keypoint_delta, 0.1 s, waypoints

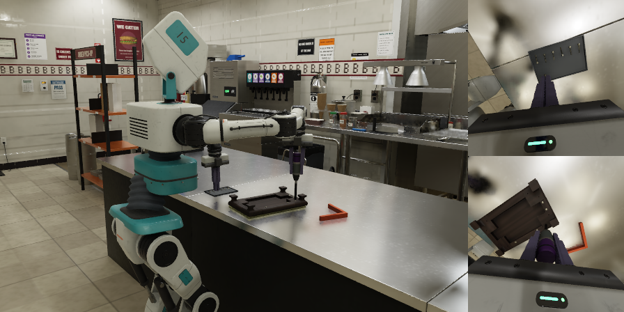R 275 418 1697, 0 100 0, 99 0 -15, 33. L -87 551 1890, 4 100 3, 88 -5 47, 2. Base. Camera 588, 0 20 98, 100 0 0

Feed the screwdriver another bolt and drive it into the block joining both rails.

R500508500532500495467500505 L508491491518496509523499523 B500500500
